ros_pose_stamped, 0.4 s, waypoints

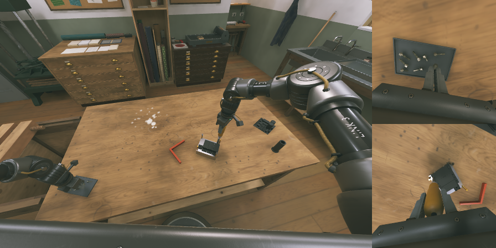R 608 -198 219, 1 -1 -100, -75 66 -1, 35. L 309 604 36, 1 0 -100, -19 -98 0, 4. Base. Camera 128 3 800, 66 2 -75, 3 -100 0
right_pose: {position: {x: 0.6081, y: -0.1980, z: 0.2190}, orientation: {x: -0.409, y: 0.912, z: -0.004, w: 0.003}}
right_gripper: {position: 0.0346}
left_pose: {position: {x: 0.3094, y: 0.6039, z: 0.0358}, orientation: {x: -0.995, y: 0.098, z: -0.004, w: 0.001}}
left_gripper: {position: 0.0039}
base: {forward: 0.0000, left: 0.0000, turn_left: 0.000}

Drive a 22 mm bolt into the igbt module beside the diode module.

right_pose: {position: {x: 0.6071, y: -0.1970, z: 0.2149}, orientation: {x: -0.409, y: 0.912, z: 0.000, w: 0.004}}
right_gripper: {position: 0.0000}
left_pose: {position: {x: 0.3279, y: 0.5375, z: 0.0613}, orientation: {x: -0.986, y: 0.148, z: -0.055, w: -0.059}}
left_gripper: {position: 0.0000}
